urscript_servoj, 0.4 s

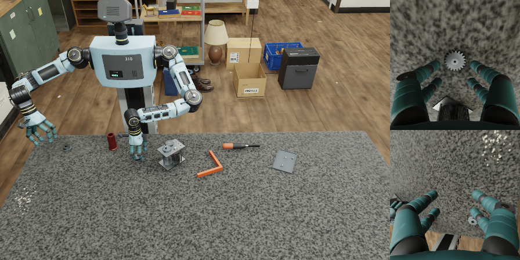R joints 45 64 -30 104 84 -91 128, 503 -310 206, 23 28 -93, -12 -94 -32, 59, tips 19 -38 131, 19 38 131, -19 38 131, -19 -38 131. L joints 57 30 -76 104 60 -95 61, 419 82 34, 1 5 -100, -99 15 -1, 51, tips 19 34 131, 19 -33 131, -19 -34 131, -19 34 131. Torso joints 659. Base. Camera 1596 346 1146, -77 1 -63, 2 100 0
servoj([0.7829, 1.1204, -0.5235, 1.8086, 1.4625, -1.5866, 2.2315]) # right
rq_move(120) # right
set_thumb([0.019, -0.038, 0.131]) # right
set_index([0.019, 0.038, 0.131]) # right
set_middle([-0.019, 0.038, 0.131]) # right
set_ring([-0.019, -0.038, 0.131]) # right
servoj([0.9931, 0.5228, -1.3335, 1.8091, 1.0420, -1.6554, 1.0633]) # left
rq_move(139) # left
set_thumb([0.019, 0.034, 0.131]) # left
set_index([0.019, -0.033, 0.131]) # left
set_middle([-0.019, -0.034, 0.131]) # left
set_ring([-0.019, 0.034, 0.131]) # left
set_torso([0.659])
set_base([0.000, 0.000, 0.0000])

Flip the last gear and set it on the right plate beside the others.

set_thumb([0.019, -0.037, 0.131]) # right
servoj([1.0163, 0.5188, -1.3626, 1.7893, 1.0462, -1.6348, 0.8567]) # left
rq_move(138) # left
set_index([0.019, -0.034, 0.131]) # left
set_ring([-0.019, 0.033, 0.131]) # left
